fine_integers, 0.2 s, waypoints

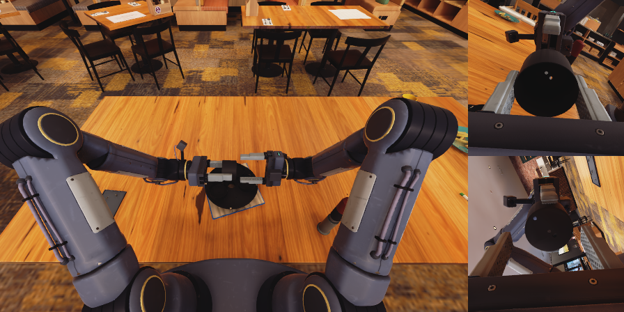R 415 -31 221, 1 100 -2, -33 -1 -95, 79. L 413 19 215, 1 -100 -3, -94 -2 35, 61. Base. Head 0 50. Camera 50 0 729, 64 0 -77, 0 -100 0
41518,-3139,22145,-15701,2719,2514,7926,41281,1924,21477,13888,-9573,9366,6128,0,0,0,11,8777

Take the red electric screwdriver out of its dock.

42044,-5522,22768,-16491,1946,1820,7026,41286,2018,20300,15174,-10549,8822,5141,2,-22,0,1,8777
